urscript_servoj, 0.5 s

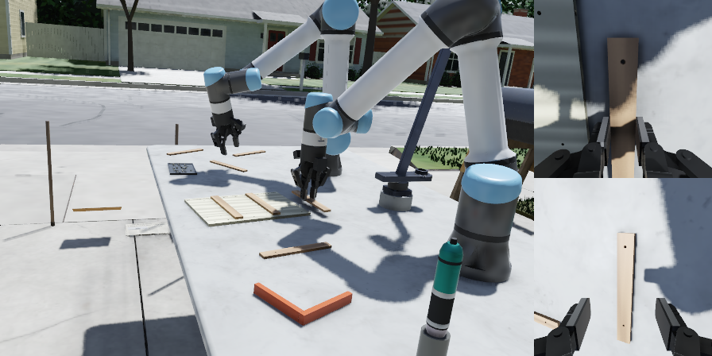R joints -18 3 126 116 105 41, 434 -466 91, -30 -19 -94, 78 51 -35, 62. L joints 48 17 121 138 89 147, 288 -35 43, 0 -1 -100, -99 -16 0, 23. Camera 846 1185 443, -31 -91 -26, -95 31 7
servoj([-0.3121, 0.0576, 2.2011, 2.0297, 1.8372, 0.7145]) # right
rq_move(70) # right
servoj([0.8354, 0.2888, 2.1088, 2.4109, 1.5611, 2.5670]) # left
rq_move(185) # left

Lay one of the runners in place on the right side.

servoj([0.8139, 0.3017, 2.0409, 2.3500, 1.5669, 2.5451]) # left
rq_move(187) # left
